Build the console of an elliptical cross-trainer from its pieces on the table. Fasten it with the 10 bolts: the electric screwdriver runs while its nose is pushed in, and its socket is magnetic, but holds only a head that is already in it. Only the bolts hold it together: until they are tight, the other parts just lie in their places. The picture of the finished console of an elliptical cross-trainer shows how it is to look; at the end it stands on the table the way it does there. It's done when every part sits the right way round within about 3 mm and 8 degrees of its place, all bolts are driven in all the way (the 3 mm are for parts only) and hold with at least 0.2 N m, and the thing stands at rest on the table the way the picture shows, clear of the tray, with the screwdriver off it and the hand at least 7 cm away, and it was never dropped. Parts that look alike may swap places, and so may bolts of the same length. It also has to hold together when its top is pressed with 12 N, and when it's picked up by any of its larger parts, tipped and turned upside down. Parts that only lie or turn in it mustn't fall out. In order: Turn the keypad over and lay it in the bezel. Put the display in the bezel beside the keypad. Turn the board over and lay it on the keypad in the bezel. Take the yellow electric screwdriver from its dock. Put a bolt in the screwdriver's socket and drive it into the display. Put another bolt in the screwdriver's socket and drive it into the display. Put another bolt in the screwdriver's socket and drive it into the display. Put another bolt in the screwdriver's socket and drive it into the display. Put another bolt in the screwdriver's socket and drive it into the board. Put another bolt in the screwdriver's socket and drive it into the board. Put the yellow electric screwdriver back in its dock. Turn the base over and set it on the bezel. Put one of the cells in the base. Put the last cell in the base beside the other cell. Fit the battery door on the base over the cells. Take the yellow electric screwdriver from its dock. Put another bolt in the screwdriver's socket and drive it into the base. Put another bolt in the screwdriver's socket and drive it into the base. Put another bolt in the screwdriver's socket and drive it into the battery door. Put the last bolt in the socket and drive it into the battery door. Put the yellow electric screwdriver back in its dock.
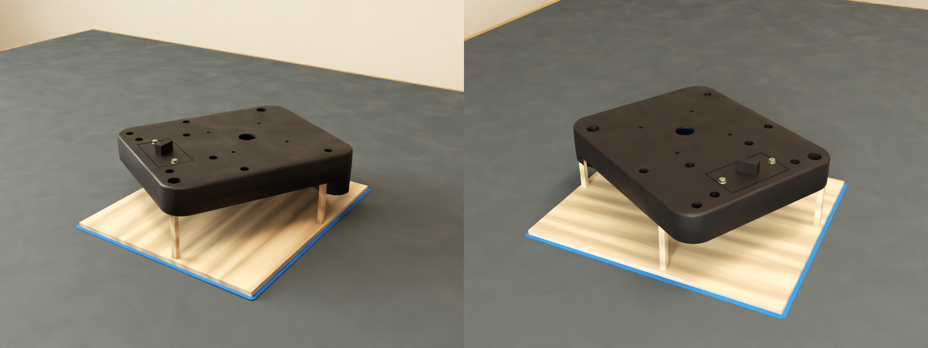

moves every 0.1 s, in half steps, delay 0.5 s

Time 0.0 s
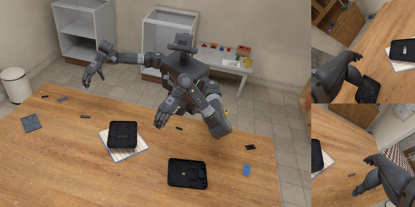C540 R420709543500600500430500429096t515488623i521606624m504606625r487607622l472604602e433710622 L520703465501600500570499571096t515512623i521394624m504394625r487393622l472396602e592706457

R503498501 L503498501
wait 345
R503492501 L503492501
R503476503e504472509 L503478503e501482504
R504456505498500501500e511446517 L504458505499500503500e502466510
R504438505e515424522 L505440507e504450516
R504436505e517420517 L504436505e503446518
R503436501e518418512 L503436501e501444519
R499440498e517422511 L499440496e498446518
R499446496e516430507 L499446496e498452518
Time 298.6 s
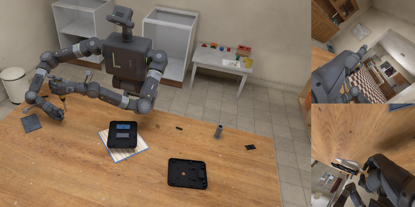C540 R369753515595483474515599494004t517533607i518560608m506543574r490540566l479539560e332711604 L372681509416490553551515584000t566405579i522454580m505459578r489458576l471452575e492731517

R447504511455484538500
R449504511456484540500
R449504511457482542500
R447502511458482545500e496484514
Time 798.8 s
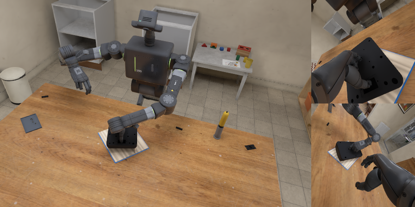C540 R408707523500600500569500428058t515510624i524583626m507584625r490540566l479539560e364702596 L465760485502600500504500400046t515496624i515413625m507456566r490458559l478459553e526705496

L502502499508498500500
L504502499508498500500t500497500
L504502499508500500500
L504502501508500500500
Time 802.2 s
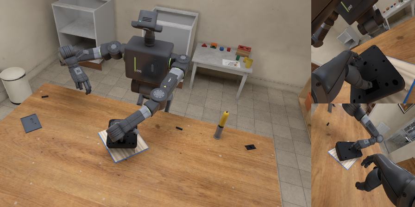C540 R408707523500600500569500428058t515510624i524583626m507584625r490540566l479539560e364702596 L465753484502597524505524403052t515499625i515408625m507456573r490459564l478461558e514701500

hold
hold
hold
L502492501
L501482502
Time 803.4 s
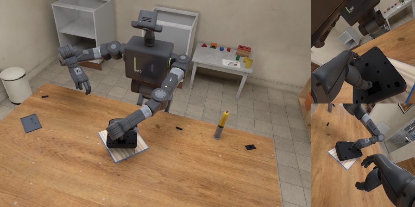C540 R408707523500600500569500428058t515510624i524583626m507584625r490540566l479539560e364702596 L466749484501597524507524403052t515499624i515408625m507456574r490460566l479461559e519699498

L562466505497460497500
L559466504496460495500
L561464503496458495500
L561466503497458497500e605480511
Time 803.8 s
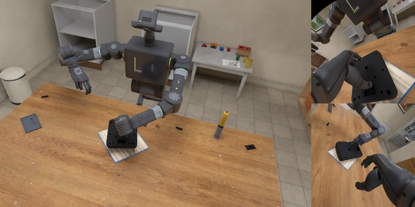C540 R408707523500600500569500428058t515510624i524583626m507584625r490540566l479539560e364702596 L474743484499598521526521406052t515499624i515408625m507456574r490460566l479461559e539697492

L561466503497460497500
L561468501497460497500
L560466499496458495500
L560468499496458495500
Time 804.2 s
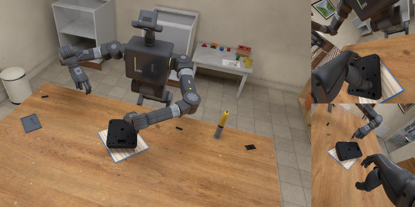C540 R408707523500600500569500428058t515510624i524583626m507584625r490540566l479539560e364702596 L485736485497598518551517416052t515499624i515408625m507456574r490460566l479461559e562696491

L561466501496460495500
L561468503495460497500
L561466501495460497500e578474546
L561466503494460495500
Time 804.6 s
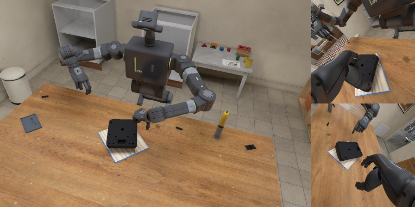C540 R408707523500600500569500428058t515510624i524583626m507584625r490540566l479539560e364702596 L497730485495599514572514432052t515499624i515408625m507456574r490460566l479461559e581692495

L561466503496460495500
L559468504496460495500
L560466499496458495500
L560466499496458495500
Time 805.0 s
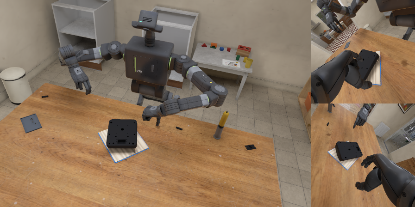C540 R408707523500600500569500428058t515510624i524583626m507584625r490540566l479539560e364702596 L508724485494599509588510454052t515499624i515408625m507456574r490460566l479461559e597688503

L561468501496460495500
L561470501494460495500
L557470502494462495500
L549474503497468497500
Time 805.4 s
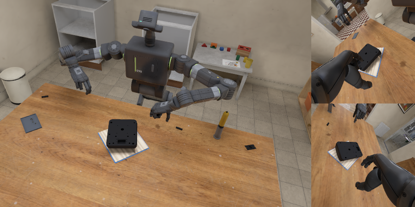C540 R408707523500600500569500428058t515510624i524583626m507584625r490540566l479539560e364702596 L520718485495600505598506480052t515499624i515408625m507456574r490460566l479461559e609684514

L540478503499472496500
L530482502499478496500
L521486502497484497500
L513490500498490499500
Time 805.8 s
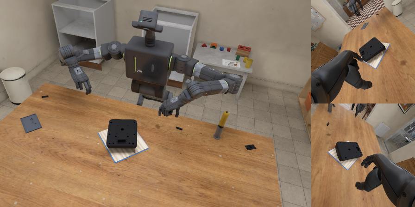C540 R408707523500600500569500428058t515510624i524583626m507584625r490540566l479539560e364702596 L531712485497600501600503507052t515499624i515408625m507456574r490460566l479461559e618682525

hold
hold
hold
hold
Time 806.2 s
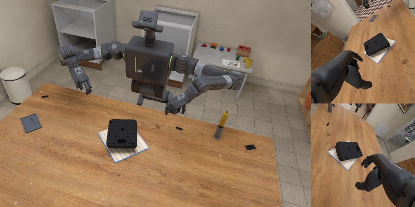C540 R408707523500600500569500428058t515510624i524583626m507584625r490540566l479539560e364702596 L537709485499600499598501522052t515499624i515408625m507456574r490460566l479461559e622682530

hold
hold
hold
hold
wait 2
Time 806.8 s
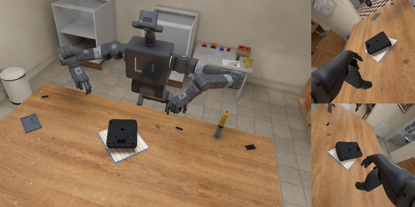C540 R408707523500600500569500428058t515510624i524583626m507584625r490540566l479539560e364702596 L538708485499600499597501524052t515499624i515408625m507456574r490460566l479461559e623682531

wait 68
E496499
E477495
E447488
E412479
E384472
E370469
E373470
E392474
E426482
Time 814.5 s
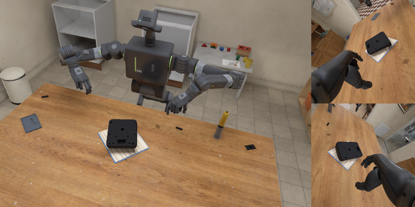C540 R408707523500600500569500428058t515510624i524583626m507584625r490540566l479539560e364702596 L538708485499600499597501524052t515499624i515408625m507456574r490460566l479461559e623682531

hold
hold
hold
hold
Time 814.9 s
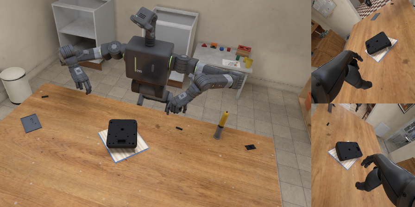C540 R408707523500600500569500428058t515510624i524583626m507584625r490540566l479539560e364702596 L538708485499600499597501524052t515499624i515408625m507456574r490460566l479461559e623682531

hold
hold
hold
hold
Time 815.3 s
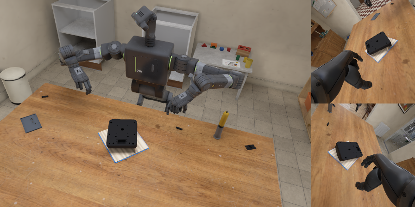C540 R408707523500600500569500428058t515510624i524583626m507584625r490540566l479539560e364702596 L538708485499600499597501524052t515499624i515408625m507456574r490460566l479461559e623682531

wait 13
Rt501499500i500502500m500498500
Rt500494501i498508501m499485494
Rt500486500i495515500m498468478
Rt500481499i494518498m499466460
Rt501484498i494513497m501478460
Rt500491498m501492474
Rt500497499m501499490
Rm500500496
Rm500500498
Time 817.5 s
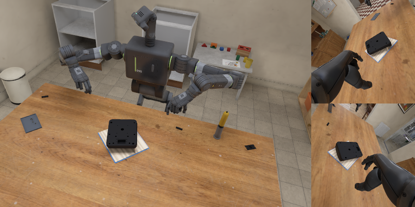C540 R408707523500600500569500428062t515500625i520596626m505558610r490540566l479539560e364702596 L538708485499600499597501524052t515499624i515408625m507456574r490460566l479461559e623682531

hold
hold
hold
hold
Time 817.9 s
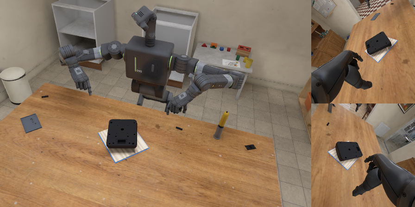C540 R408707523500600500569500428072t515488623i516605624m506544575r490540566l479539560e364702596 L538708485499600499597501524052t515499624i515408625m507456574r490460566l479461559e623682531

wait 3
R490504502500504500500t500510502i500488502
R474512503500514500500t500516501i500483498
R449526504500526500500t500515499i500484495
R427538505500538500500t500511494i500488487
R412548508500548500500t500510487i499495492
R405554516500554500500t500508486i500496492
R406556525499556502500t500506497i500496497e519346616
R406554533499556502500t500510501i502487494m500500497r500500498l500500498
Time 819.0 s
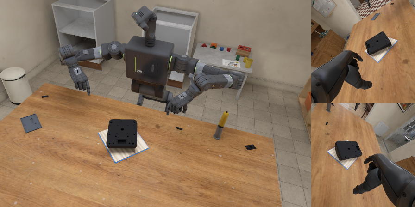C540 R405708523500600500565500424052t515500625i516590624m506544574r490540566l479539560e364701602 L538708485499600499597501524052t515499624i515408625m507456574r490460566l479461559e623682531

R407552540499556502500t500499500i500500499m501500500r500500501l501500500
R407556546498556499500t500498495m500500501r500500501l500500501
R407556550497554501500l500500501
R407556555499554502500
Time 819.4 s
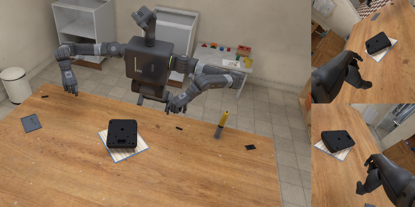C540 R388718525500600501538500407034t516513611i515581612m506544574r490540566l479539560e365683623 L538708485499600499597501524052t515499624i515408625m507456574r490460566l479461559e623682531

R415552557500554500500
R418550560500554500500
R420550564502552501500
R424548565502550501500
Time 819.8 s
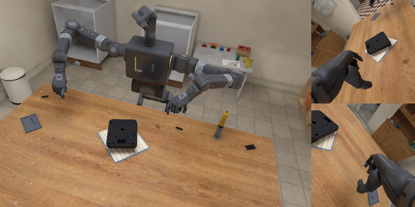C540 R371729533500600500501500400032t515515610i516579610m506544574r490540566l479539560e371662633 L538708485499600499597501524052t515499624i515408625m507456574r490460566l479461559e623682531

R427546569502550501500
R428544574499552502500
R431544578499550502500
R434546581500548500500
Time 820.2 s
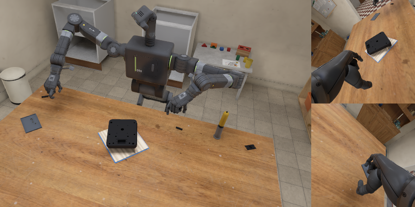C540 R354739544500600500466500406033t515514609i515580610m506544574r490540566l479539560e375655635 L538708485499600499597501524052t515499624i515408625m507456574r490460566l479461559e623682531

R438546583502546501500
R442544588502546501500
R447542586502544501500
R451538587500540500500
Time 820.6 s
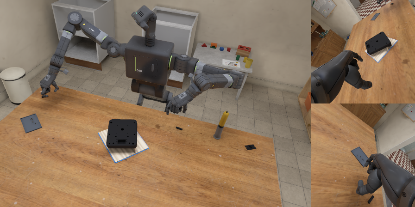C540 R340749558500600500437500423033t515514609i515580610m506544574r490540566l479539560e376656638 L538708485499600499597501524052t515499624i515408625m507456574r490460566l479461559e623682531

R462538575500534500500
R472540558502524501500
R483542532502516501500
R490538515
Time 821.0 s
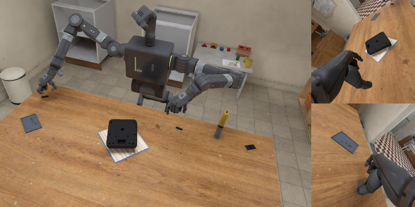C540 R328758575500600500416500445033t515514609i515580610m506544574r490540566l479539560e376660642 L538708485499600499597501524052t515499624i515408625m507456574r490460566l479461559e623682531

R496526503
R501512498
hold
hold
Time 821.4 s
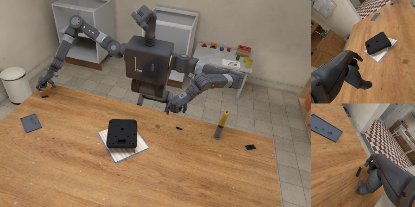C540 R321766588500600500407500464033t515514609i515580610m506544574r490540566l479539560e376664643 L538708485499600499597501524052t515499624i515408625m507456574r490460566l479461559e623682531

R501498498
hold
hold
hold
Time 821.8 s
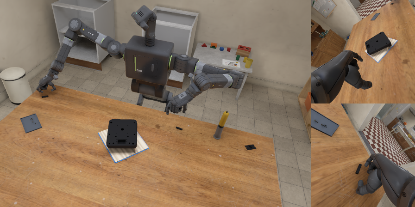C540 R320771590500600500406500466033t515514609i515580610m506544574r490540566l479539560e375667643 L538708485499600499597501524052t515499624i515408625m507456574r490460566l479461559e623682531

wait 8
R499500497
R495502496
R493504492
R491506491
R490506493
R489504495
R490504493
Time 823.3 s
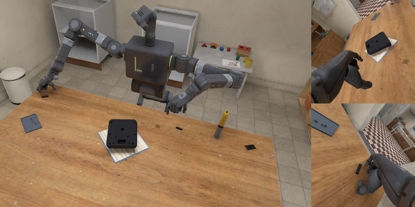C540 R320771590500600500406500466033t515514609i515580610m506544574r490540566l479539560e375667643 L538708485499600499597501524052t515499624i515408625m507456574r490460566l479461559e623682531

R490504493
R490504493
R490504493
R492504494
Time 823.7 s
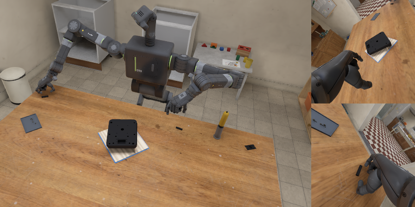C540 R318772589500600500406500466033t515514609i515580610m506544574r490540566l479539560e373669641 L538708485499600499597501524052t515499624i515408625m507456574r490460566l479461559e623682531

R495508493
R495508496
R497510496
R499510497
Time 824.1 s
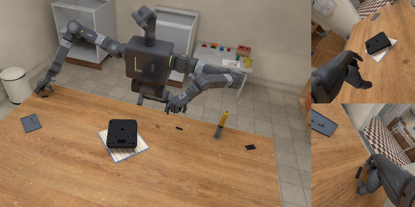C540 R315773587500600500406500466033t515514609i515580610m506544574r490540566l479539560e372670639 L538708485499600499597501524052t515499624i515408625m507456574r490460566l479461559e623682531

R501512498
R501512498
R499510497
R499510497
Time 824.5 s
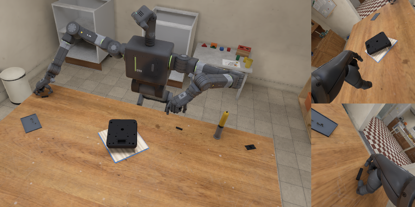C540 R314775587500600500406500466033t515514609i515580610m506544574r490540566l479539560e371672638 L538708485499600499597501524052t515499624i515408625m507456574r490460566l479461559e623682531

R501510498
R503512499
R501512498
R501512498
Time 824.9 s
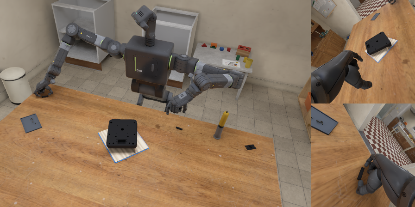C540 R314778587500600500406500466033t515514609i515580610m506544574r490540566l479539560e371673637 L538708485499600499597501524052t515499624i515408625m507456574r490460566l479461559e623682531

R501510498
R503496499
hold
hold
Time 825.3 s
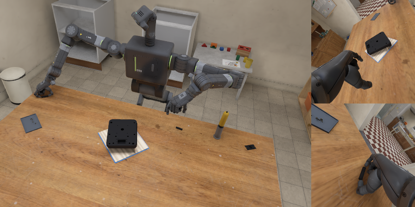C540 R314780587500600500406500466033t515514609i515580610m506544574r490540566l479539560e370675636 L538708485499600499597501524052t515499624i515408625m507456574r490460566l479461559e623682531

hold
hold
hold
hold
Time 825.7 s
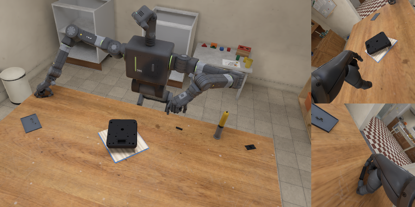C540 R314780587500600500406500466033t515514609i515580610m506544574r490540566l479539560e370675637 L538708485499600499597501524052t515499624i515408625m507456574r490460566l479461559e623682531

hold
hold
R501494498
Rt501505498i501495498
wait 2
Rt501504499i501496499
Rt500502499i500497499m500500499r500500499l500500499
Ri500497499m500500497r500500497l500500497
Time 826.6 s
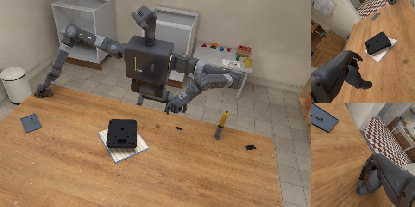C540 R314780587500600500406500466032t515514609i515580610m506544574r490540566l479539560e370675637 L538708485499600499597501524052t515499624i515408625m507456574r490460566l479461559e623682531

Ri500497499
Rt500503500m500500497r500500497l501500497
R501494498m500500497r500500497l501501498
R499488497m500500497l500501498
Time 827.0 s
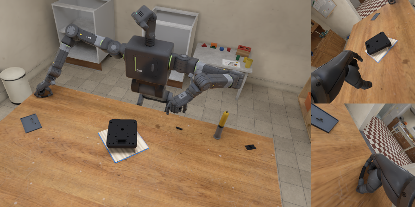C540 R314780587500600500406500466026t517519607i517575608m506544574r490540566l479539560e370675637 L538708485499600499597501524052t515499624i515408625m507456574r490460566l479461559e623682531

R499480497m500500497r500501498
R499472497
R501464498l500500499
R503458499
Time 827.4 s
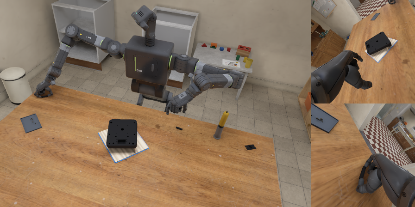C540 R314780587500600500406500466026t516519606i516575608m506544571r490540563l479539556e370675637 L538708485499600499597501524052t515499624i515408625m507456574r490460566l479461559e623682531

R503458499
R503464499
R501476498
R501488498
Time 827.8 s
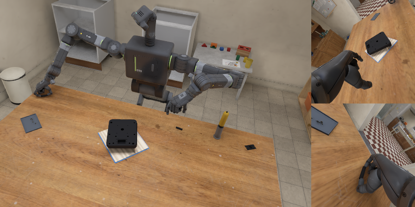C540 R314776586500600500406500466026t516519607i516575608m506544567r490541560l478540555e371672638 L538708485499600499597501524052t515499624i515408625m507456574r490460566l479461559e623682531

R501496498
hold
hold
hold
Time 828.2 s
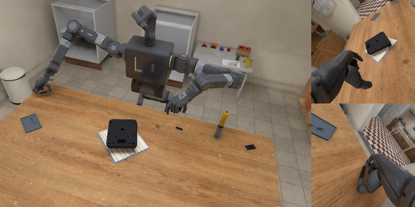C540 R314769586500600500406500466026t516519607i516575608m506544567r490541560l478540554e373667640 L538708485499600499597501524052t515499624i515408625m507456574r490460566l479461559e623682531

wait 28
R510494494502498501500
R524488483503492499500
R543480465505486498500
R561474452509480495500
R573472440512474494500
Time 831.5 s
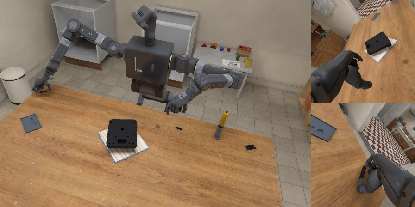C540 R314768586500600500406500466026t516519607i516575608m506544567r490541560l478540554e373667640 L538708485499600499597501524052t515499624i515408625m507456574r490460566l479461559e623682531

R582470435512470493500
R586470433512468493500
R587468431512468493500
R589470430512466493500
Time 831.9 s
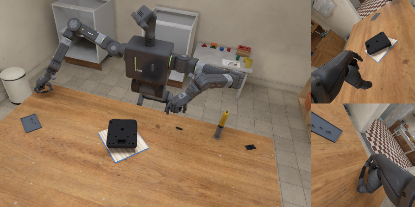C540 R321765581501600504409502458026t516519607i516575608m506544567r490541560l478540554e374665640 L538708485499600499597501524052t515499624i515408625m507456574r490460566l479461559e623682531

R593472427511464492500
R595476428511462492500
R594478430509462491500
R591480431509462491500
